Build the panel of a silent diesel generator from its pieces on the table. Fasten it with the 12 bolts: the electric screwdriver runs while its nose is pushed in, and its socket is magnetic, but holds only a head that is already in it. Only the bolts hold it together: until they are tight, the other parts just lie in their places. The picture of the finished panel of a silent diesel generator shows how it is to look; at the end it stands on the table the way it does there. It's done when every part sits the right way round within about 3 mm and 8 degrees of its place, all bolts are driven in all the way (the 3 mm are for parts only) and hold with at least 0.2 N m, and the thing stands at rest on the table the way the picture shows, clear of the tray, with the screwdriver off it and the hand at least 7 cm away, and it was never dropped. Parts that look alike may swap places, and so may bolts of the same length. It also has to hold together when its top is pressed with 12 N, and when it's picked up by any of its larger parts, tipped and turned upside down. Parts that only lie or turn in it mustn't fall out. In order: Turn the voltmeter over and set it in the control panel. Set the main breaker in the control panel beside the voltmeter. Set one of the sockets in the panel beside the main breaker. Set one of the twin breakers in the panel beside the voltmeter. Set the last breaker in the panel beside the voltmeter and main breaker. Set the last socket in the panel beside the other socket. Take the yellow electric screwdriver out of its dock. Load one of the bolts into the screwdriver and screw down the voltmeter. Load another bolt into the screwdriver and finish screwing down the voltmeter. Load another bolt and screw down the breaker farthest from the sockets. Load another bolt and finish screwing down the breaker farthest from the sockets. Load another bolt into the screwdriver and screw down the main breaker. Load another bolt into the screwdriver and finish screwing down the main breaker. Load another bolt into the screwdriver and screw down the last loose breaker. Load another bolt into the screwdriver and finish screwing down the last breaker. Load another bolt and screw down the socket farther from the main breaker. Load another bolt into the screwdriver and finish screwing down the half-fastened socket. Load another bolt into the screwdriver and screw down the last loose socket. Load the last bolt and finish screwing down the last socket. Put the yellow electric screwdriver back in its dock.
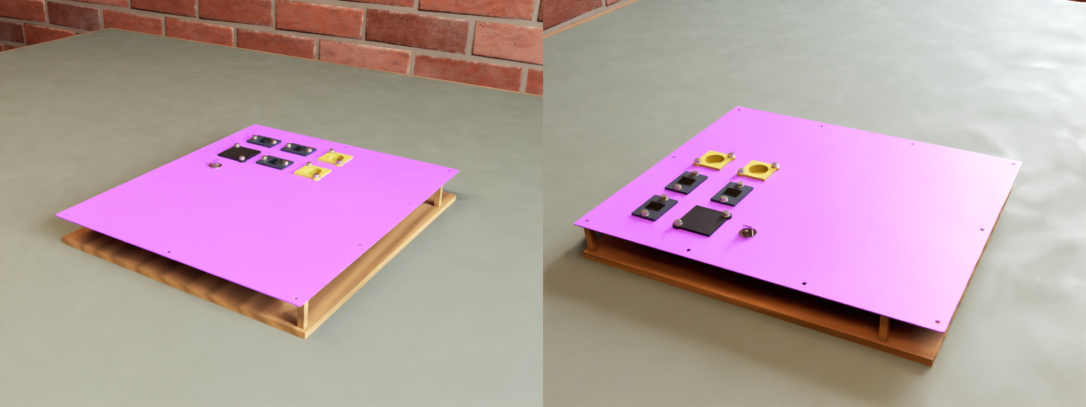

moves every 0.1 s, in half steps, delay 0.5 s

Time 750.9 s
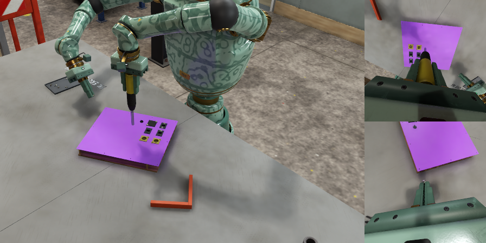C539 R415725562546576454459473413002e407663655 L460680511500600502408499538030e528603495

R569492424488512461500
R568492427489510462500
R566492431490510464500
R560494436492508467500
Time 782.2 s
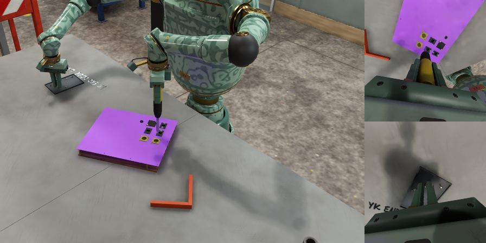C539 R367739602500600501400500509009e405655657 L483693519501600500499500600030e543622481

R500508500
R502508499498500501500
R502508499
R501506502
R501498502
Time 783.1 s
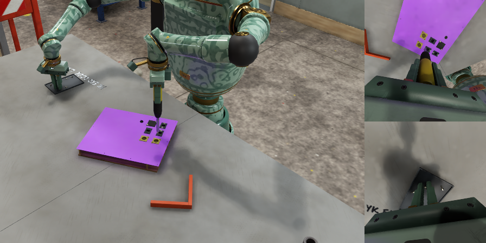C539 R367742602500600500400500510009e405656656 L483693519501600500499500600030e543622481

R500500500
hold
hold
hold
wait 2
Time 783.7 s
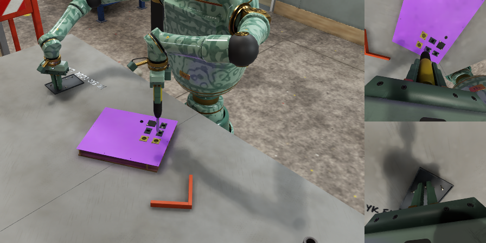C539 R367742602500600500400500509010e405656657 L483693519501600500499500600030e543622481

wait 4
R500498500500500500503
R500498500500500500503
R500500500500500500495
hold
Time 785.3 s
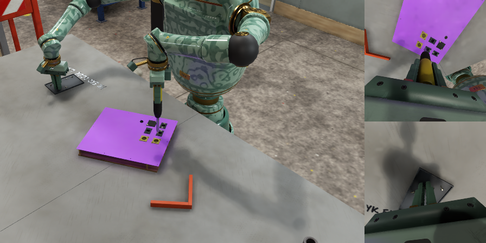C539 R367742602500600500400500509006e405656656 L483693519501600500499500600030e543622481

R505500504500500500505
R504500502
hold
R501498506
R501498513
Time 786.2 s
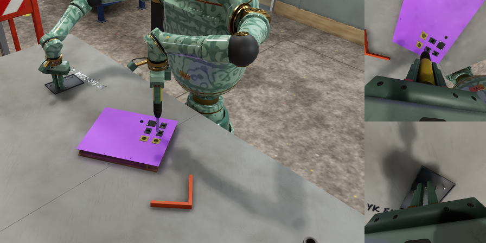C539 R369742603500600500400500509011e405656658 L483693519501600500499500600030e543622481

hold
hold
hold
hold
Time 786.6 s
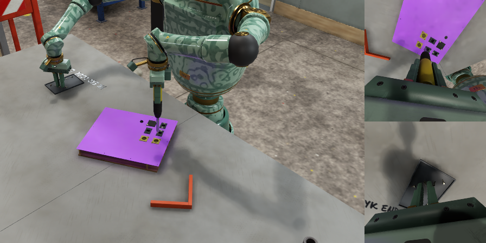C539 R369741606500600500400500509011e406655660 L483693519501600500499500600030e543622481

hold
hold
hold
hold
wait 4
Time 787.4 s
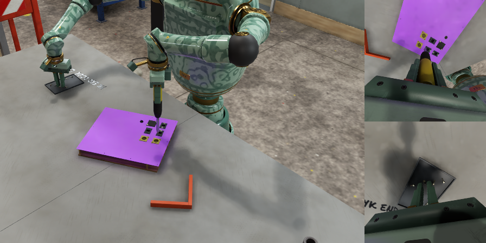C539 R369742607500600500400500509011e406655661 L483693519501600500499500600030e543622481

hold
hold
hold
hold
hold
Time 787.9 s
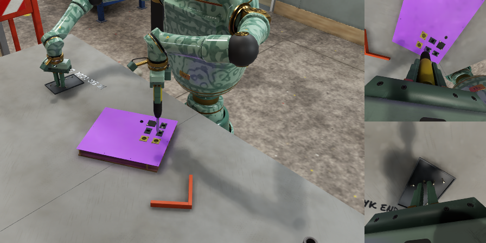C539 R369742607500600500400500509011e406655661 L483693519501600500499500600030e543622481

hold
hold
hold
hold
hold
R501500502500500500489
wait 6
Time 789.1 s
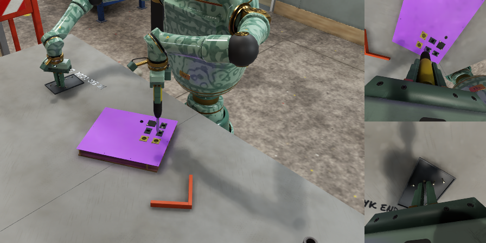C539 R369742607500600500400500509002e406655661 L483693519501600500499500600030e543622481

hold
hold
hold
hold
hold
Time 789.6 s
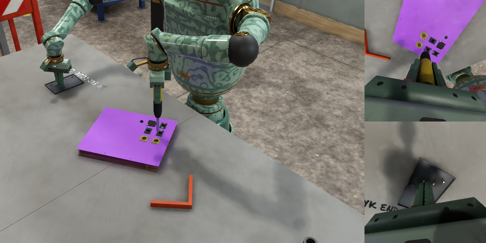C539 R369742607500600500400500509002e406655661 L483693519501600500499500600030e543622481

hold
hold
hold
hold
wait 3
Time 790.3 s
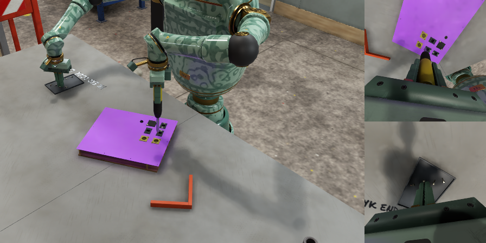C539 R369742607500600500400500509002e406655661 L483693519501600500499500600030e543622481

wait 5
L501498502
L504502502
L505506501
L504506500
L504506500
L503508501
L501508502
L501506502
L500504500
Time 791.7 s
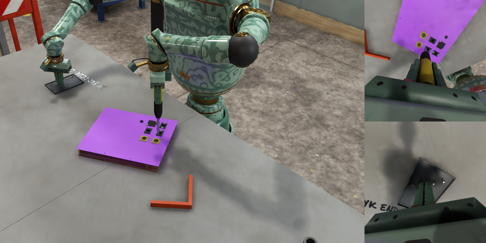C539 R369742607500600500400500509002e406655661 L484694519501600500499500600030e543623481

L500504500
L501504502
L501498502
hold
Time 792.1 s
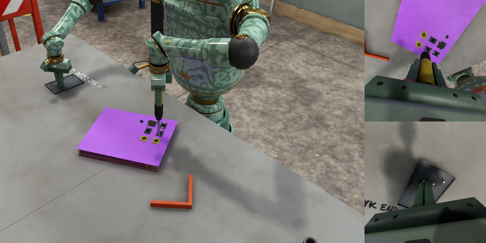C539 R369742607500600500400500509002e406655661 L484696519501600500499500600030e543624481

hold
hold
hold
hold
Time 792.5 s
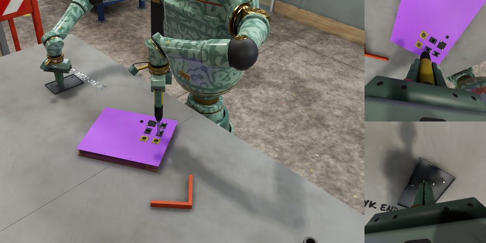C539 R369742607500600500400500509002e406655661 L484697519502600500499500600030e543625481

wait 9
L500500500
L500504500
L502508499
L502510499
hold
L500508500
L500510500
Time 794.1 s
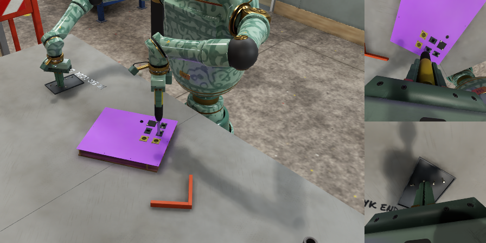C539 R369742607500600500400500509002e406655661 L484697519502600500499500600030e543625481

hold
L502510499
hold
hold
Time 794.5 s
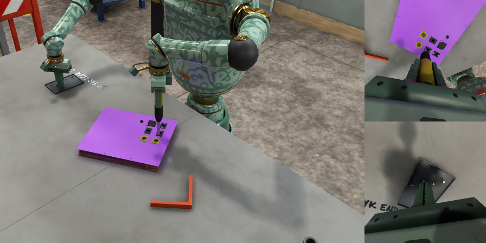C539 R369742607500600500400500509002e406655661 L484698519501600500499500600030e543625481

L500512500
hold
hold
hold
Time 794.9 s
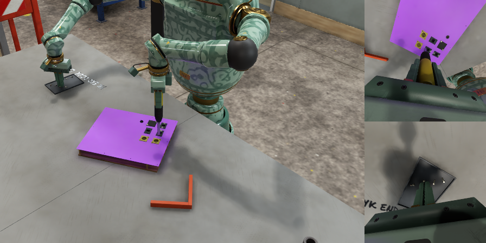C539 R369742607500600500400500509002e406655661 L484698519502600500499500600030e543626481

hold
hold
hold
L502512499
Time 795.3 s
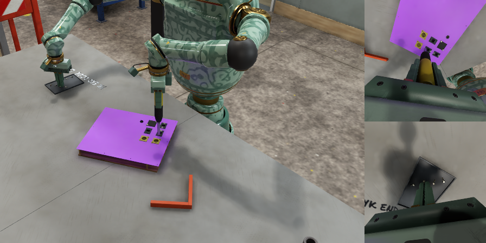C539 R369742607500600500400500509002e406655661 L484698519502600500499500600030e542626481

hold
hold
hold
hold
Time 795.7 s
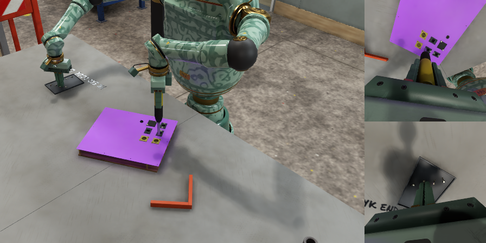C539 R369742607500600500400500509002e406655661 L484699519502600500499500600030e542626481

hold
hold
L502512499
hold
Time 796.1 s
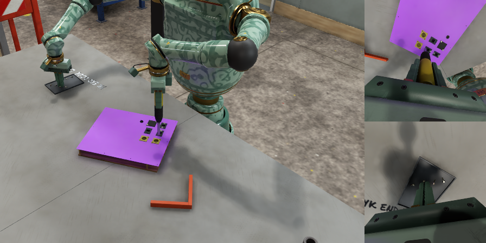C539 R369742607500600500400500509002e406655661 L484699519502600500499500600030e543626481

hold
hold
L500512500
hold
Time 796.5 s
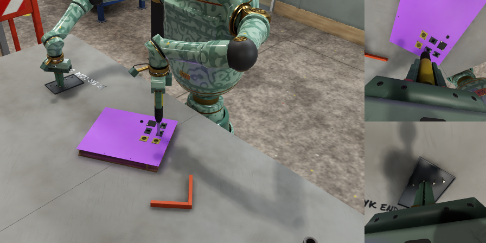C539 R369742607500600500400500509002e406655661 L484699519502600500499500600030e543626481

hold
hold
hold
L502512499
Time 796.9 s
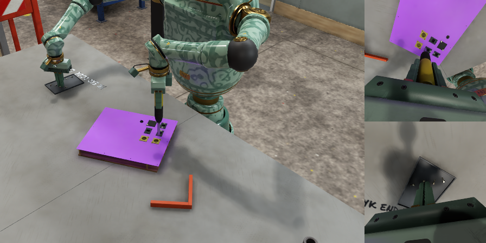C539 R369742607500600500400500509002e406655661 L484699519501600500499500600030e543626481

hold
hold
hold
hold
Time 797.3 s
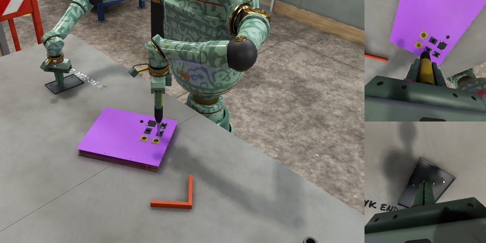C539 R369742607500600500400500509002e406655661 L484699519502600500499500600030e542626481

hold
hold
hold
hold
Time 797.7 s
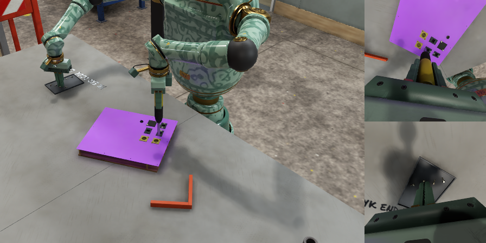C539 R369742607500600500400500509002e406655661 L484699519502600500499500600030e543626481

hold
hold
Le495484503
hold
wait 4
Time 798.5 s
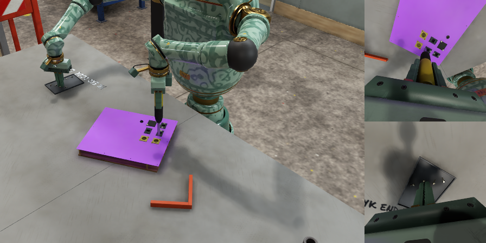C539 R369742607500600500400500509002e406655661 L484699519502600500499500600030e543626481

hold
hold
hold
hold
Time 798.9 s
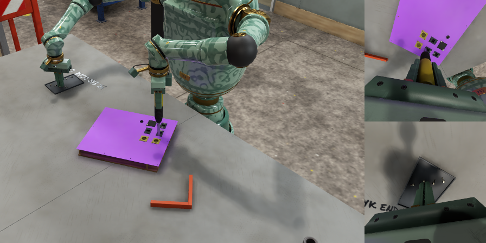C539 R369742607500600500400500509002e406656662 L484699519502600500499500600030e542623481

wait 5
R500498500
R500490500 L500504500
R500480500 L501494502
R501466497 L501478502
R506452494499498498500 L498466501
R515450486495496496500 L495458499
R522458478493494492500 L492462498
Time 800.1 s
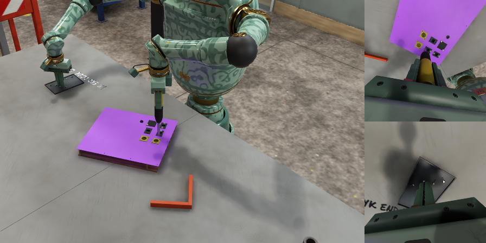C539 R369742607500600500400500509002e406656662 L484699519502600500499500600030e542623481

R536472460487488487500 L480466493
R555482444480484482500 L468468489
R569492433474480480500 L457472486500498500500
R575496427472478480500 L450476483
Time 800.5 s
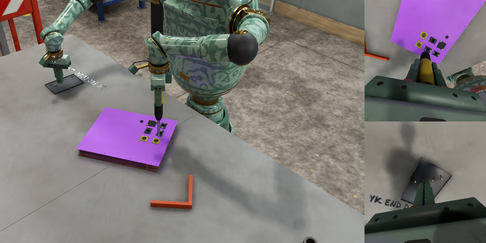C539 R370735607500600500400500509002e406653664 L484695519501600500499500600030e543620482

R576496424472478480500 L447478481
R575494423470480481500 L444480480
R575494423468480482500 L449482484
R575494423467480480500 L455484487498498501500
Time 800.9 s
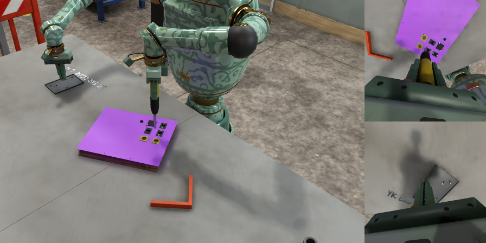C539 R376728600507599493400507502002e406651664 L480688518502600500499500600030e541616483

R575494423466482483500 L468486489
R575492423465482484500 L481490492
R575490423465484484500 L493494497
R575492423464484487500
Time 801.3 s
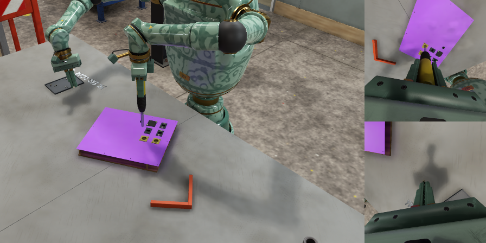C539 R394727582526593474404522481002e406655661 L468683513502600501498499600030e533616487

R573492424462486488500
R574490425462486488500e513542464 L501498502
R573490424462488488500
R569490421461488489500
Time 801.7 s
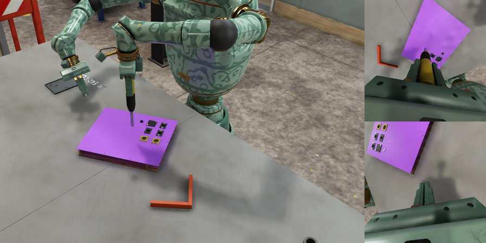C539 R410725565543580458412527461002e406662656 L460681510502600500498500600030e528615489

R571490423461490489500
R572492425462492490500
R569492428463494492500
R567492432464496491500
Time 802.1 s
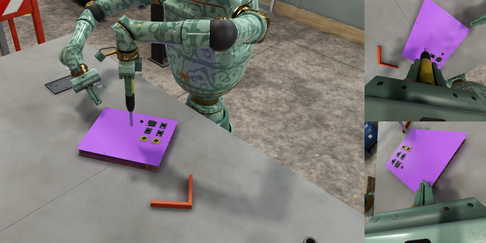C539 R426723549556562444420523445002e409671648 L460681510502600500498500600030e528615489

R559496439473498493500
R553504448482498497500
R544508457490500499500
R536512467
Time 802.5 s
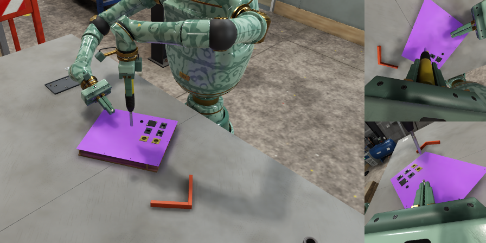C539 R439721534564542436426513434002e415683637 L460681510502600500497500600030e528615489

R526510477497500499500
R517506485
R509502492
R503500498
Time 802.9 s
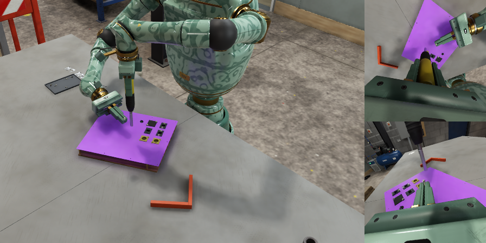C539 R454721519569522431429501430002e424692627 L460681510502600500497500600030e528615489

hold
hold
hold
hold
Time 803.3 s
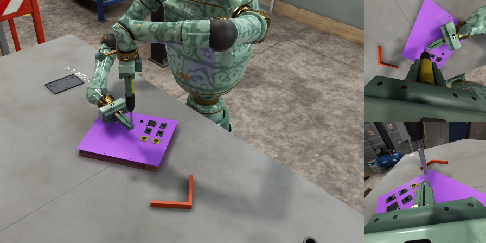C539 R460723513569520430429499430002e429695621 L460681510502600500497500600030e528615489

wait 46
L500498504
L501500509
L502500511
L502502511
L502502511
L501504509503500501500
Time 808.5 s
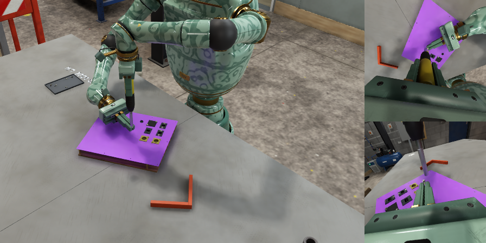C539 R460723513569520430429499430002e429695621 L460681510502600500497500600030e528616489

R500498500 L500506504
L503506501500500500500
L501496502500500500500
R501496502 L501494502
